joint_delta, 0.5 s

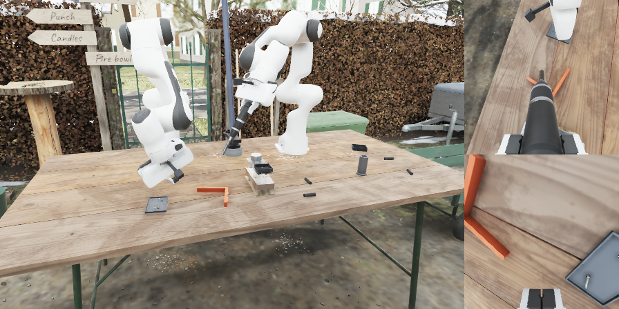R joints -48 13 39 144 18 38 -42, 484 -380 106, -13 35 -93, 29 -88 -37, 2. L joints 43 -2 3 127 34 28 -56, 468 -90 353, 15 -54 -83, -97 -24 -1, 33. Camera 1521 -467 575, -90 27 -34, 29 96 0

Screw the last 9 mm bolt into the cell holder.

R528492492438668664874498 L500499500501503499497490
